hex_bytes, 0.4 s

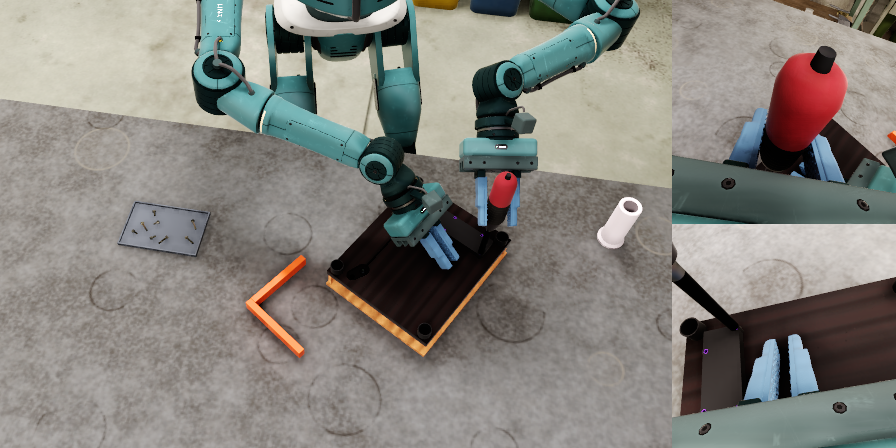R 193 1004 577, 56 68 -47, -64 0 -77, 11. L 251 874 572, -1 51 -86, -100 0 2, 34. Base. Camera 1830, 0 84 54, 100 0 0

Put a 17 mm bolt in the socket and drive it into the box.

800800800800800800E5E7F680B7FD800800800E8B800800800
